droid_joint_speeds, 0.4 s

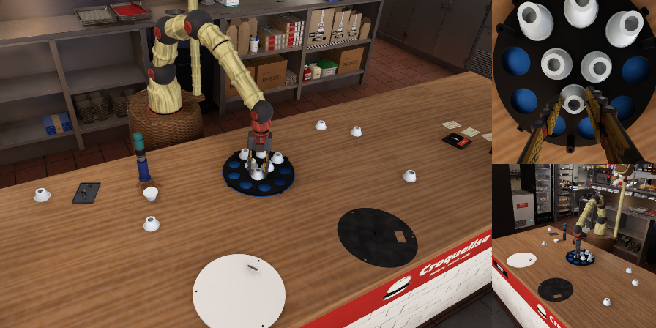R joints -16 21 38 68 2 54 45, 652 182 43, -3 2 -100, 50 86 0, 44. Torso joints 83. Base. Camera 1670 -444 988, -69 39 -61, 47 88 3

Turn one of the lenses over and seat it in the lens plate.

[-0.02, -0.05, 0.04, 0.05, -0.04, -0.09, 0.04, 0.83, 0.000, 0.000, 0.000, 0.000]
